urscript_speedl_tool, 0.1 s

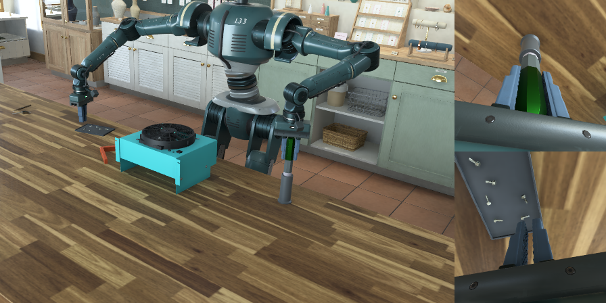R -606 712 2031, -1 100 0, -33 0 -95, 8. L 232 601 1447, 0 100 1, -99 0 16, 27. Base. Camera 770, 2 38 92, 100 -5 0

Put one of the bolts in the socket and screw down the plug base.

speedl(in_tool([0.020, 0.003, 0.020, 0.00, 0.00, 0.00]), a=5) # right
rq_move(234) # right
speedl(in_tool([0.000, 0.000, 0.000, 0.00, 0.00, 0.00]), a=5) # left
rq_move(255) # left
set_base([0.000, 0.000, 0.00])
